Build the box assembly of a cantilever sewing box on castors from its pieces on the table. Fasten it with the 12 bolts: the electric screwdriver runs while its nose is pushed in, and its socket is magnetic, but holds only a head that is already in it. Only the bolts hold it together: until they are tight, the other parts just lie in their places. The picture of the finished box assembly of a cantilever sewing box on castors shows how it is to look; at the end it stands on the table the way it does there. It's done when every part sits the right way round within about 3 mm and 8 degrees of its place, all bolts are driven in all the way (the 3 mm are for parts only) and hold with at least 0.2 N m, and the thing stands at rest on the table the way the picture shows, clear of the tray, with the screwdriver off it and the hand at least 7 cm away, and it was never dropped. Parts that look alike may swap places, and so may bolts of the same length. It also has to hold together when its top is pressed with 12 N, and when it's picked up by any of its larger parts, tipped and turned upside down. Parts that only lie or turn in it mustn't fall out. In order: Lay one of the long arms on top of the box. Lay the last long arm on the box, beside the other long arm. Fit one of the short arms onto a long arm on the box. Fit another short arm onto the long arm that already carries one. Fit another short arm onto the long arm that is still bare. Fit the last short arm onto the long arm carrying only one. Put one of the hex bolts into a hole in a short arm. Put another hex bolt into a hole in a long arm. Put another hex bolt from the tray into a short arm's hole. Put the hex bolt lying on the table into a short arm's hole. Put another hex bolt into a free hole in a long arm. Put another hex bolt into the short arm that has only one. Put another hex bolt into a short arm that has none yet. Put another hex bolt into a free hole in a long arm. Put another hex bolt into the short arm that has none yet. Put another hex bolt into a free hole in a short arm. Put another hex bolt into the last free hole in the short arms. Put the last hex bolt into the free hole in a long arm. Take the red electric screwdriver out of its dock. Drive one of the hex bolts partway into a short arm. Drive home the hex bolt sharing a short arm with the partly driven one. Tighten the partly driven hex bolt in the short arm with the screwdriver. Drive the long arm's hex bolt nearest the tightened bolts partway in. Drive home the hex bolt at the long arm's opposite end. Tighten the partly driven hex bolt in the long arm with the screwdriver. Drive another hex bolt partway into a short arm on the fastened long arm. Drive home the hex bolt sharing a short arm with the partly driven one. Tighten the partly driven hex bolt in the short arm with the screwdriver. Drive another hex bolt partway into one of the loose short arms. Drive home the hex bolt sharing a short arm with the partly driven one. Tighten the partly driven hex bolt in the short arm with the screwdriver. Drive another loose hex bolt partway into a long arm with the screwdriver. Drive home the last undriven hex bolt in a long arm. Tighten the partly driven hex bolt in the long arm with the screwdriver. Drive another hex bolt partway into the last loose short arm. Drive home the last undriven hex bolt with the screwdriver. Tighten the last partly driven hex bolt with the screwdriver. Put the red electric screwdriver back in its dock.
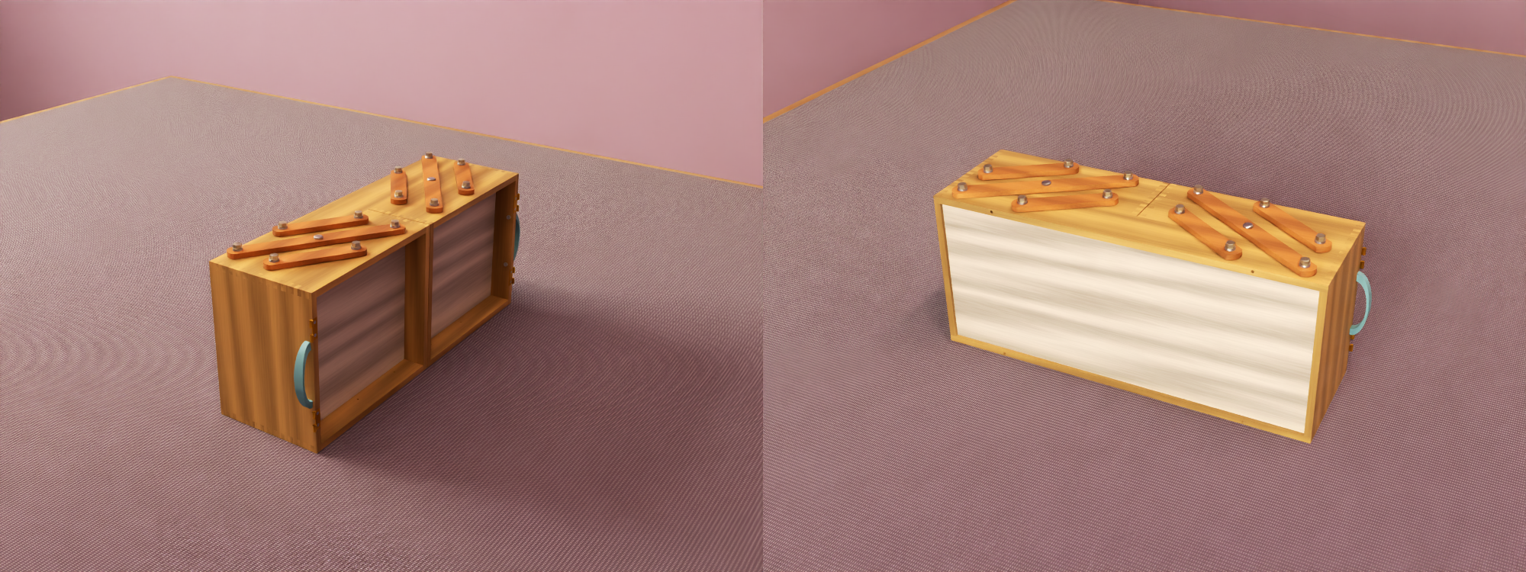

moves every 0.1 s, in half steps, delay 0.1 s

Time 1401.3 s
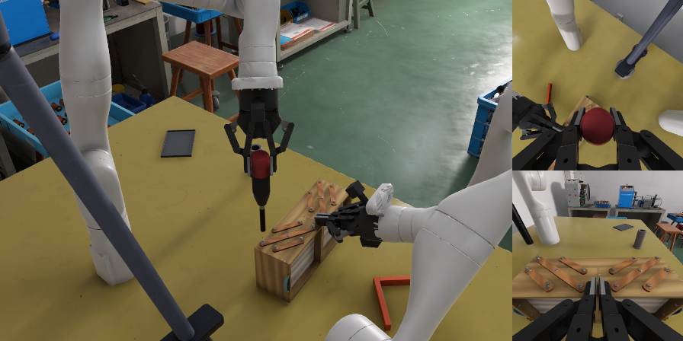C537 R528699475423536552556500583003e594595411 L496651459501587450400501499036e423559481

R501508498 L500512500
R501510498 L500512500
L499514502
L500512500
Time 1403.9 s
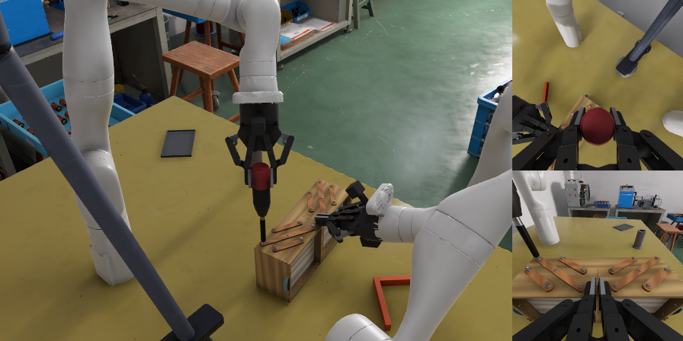C537 R528699475423536552556500583004e594595411 L496658459501587450400501499036e425559482

L496500502
hold
L497500500
L500500500
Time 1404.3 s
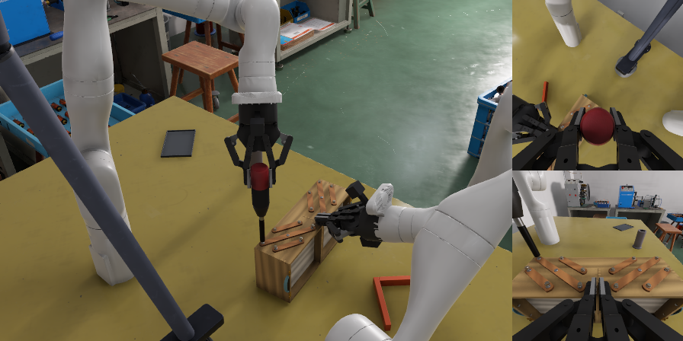C537 R528699475423536552556500583004e594595411 L496658459501587450400501499036e425559482

L500502500
hold
L502500501
R500508497
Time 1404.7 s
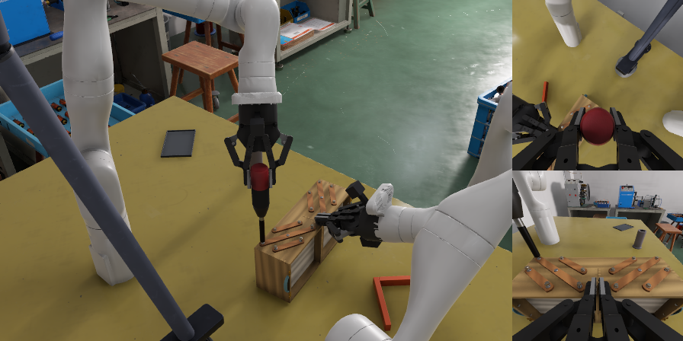C537 R528699475423536552556500583004e594595411 L496659459501587450400501499036e425559482

R500510497
hold
hold
hold
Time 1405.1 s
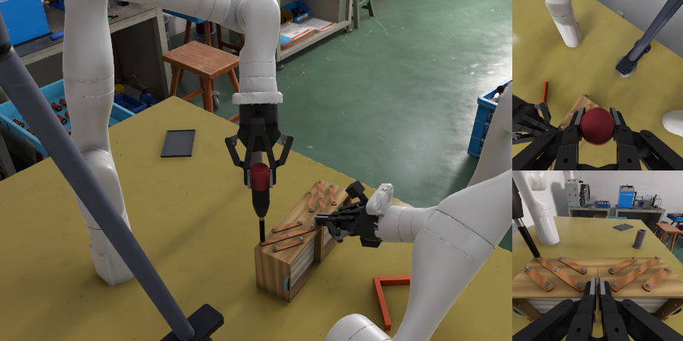C537 R528699475423536552556500583004e594595411 L496659459501587450400501499036e425559482

hold
hold
hold
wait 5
L500504500
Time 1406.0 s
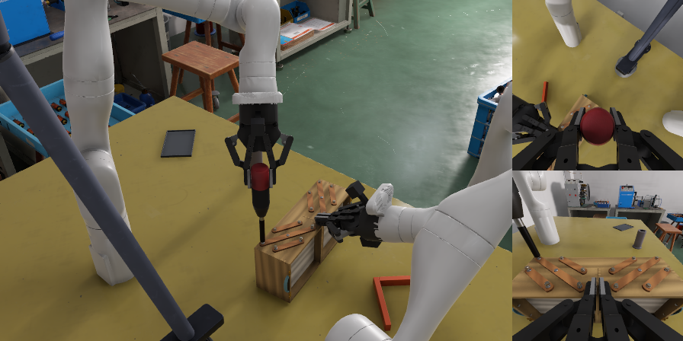C537 R528699475423536552556500583004e594595411 L496659459501586450400501499036e425559482

L500510500
L500512500
hold
hold
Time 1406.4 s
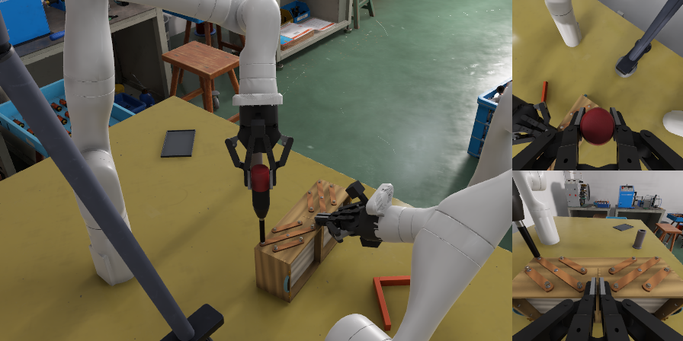C537 R528699475423536552556500583004e594595411 L496659459501586450400501499036e426559482

hold
hold
hold
hold
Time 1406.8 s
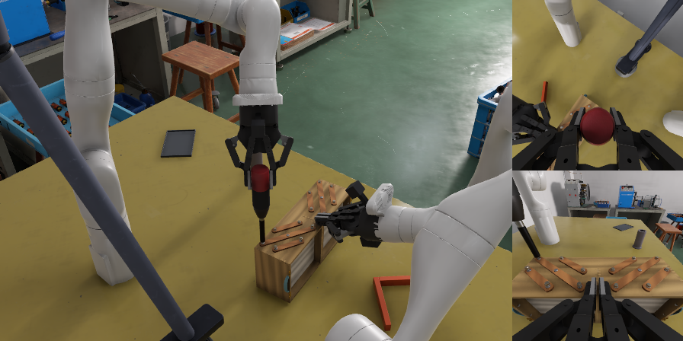C537 R528699475423536552556500583004e594595411 L496659459501587450400501499036e426559482

hold
hold
L499506502
R501508498 L499508502
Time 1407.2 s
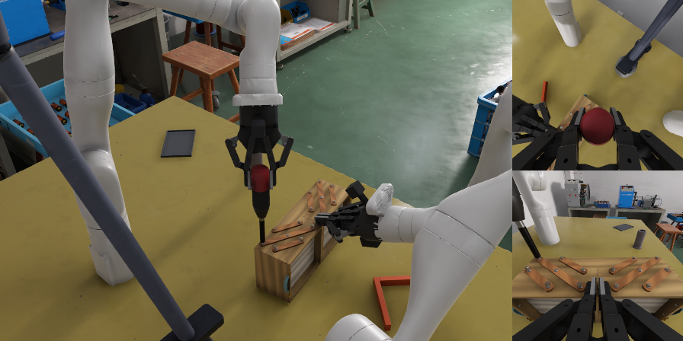C537 R528699475423536552556500583004e594595411 L496659459501587450400501499036e426559482

R500510497
L500506500
hold
hold
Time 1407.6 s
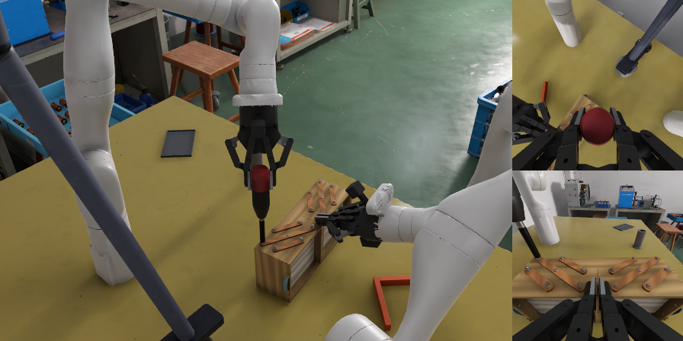C537 R528699475423536552556500583004e594595411 L496660459501586450400501499036e426559482

hold
hold
hold
hold
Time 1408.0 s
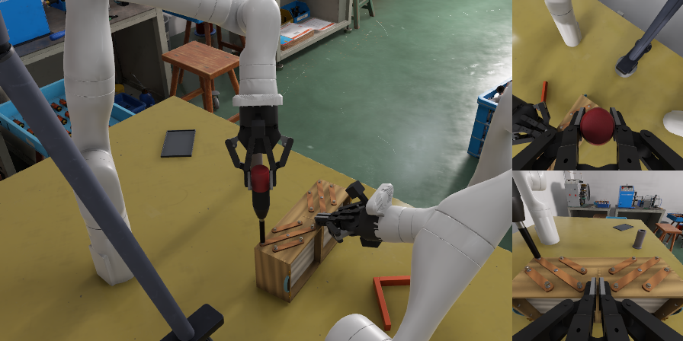C537 R528699475423536552556500583004e594595411 L496660459501586450400501499036e426559482

hold
R500508497
R500510497 L500500500
R501508498 L500496500
